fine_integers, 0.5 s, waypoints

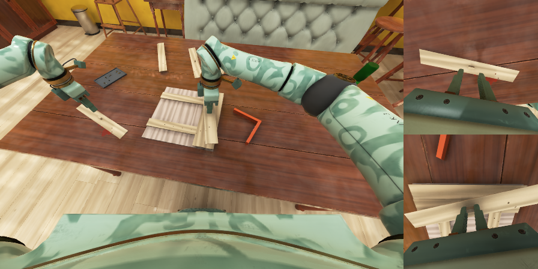R 542 -30 78, -2 0 -100, -100 -3 2, 17. L 551 460 77, 0 0 -100, -54 -84 0, 34. Base. Head 0 60. Camera 175 0 499, 50 0 -87, 0 -100 0
54200,-3003,7789,22398,-21811,-135,1687,55072,46033,7747,30160,-8777,52,3356,0,0,0,14,10457

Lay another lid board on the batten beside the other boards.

55581,1703,5520,19692,-24451,-106,988,55063,46016,7743,30159,-8776,45,3356,-3,12,-1,8,10456
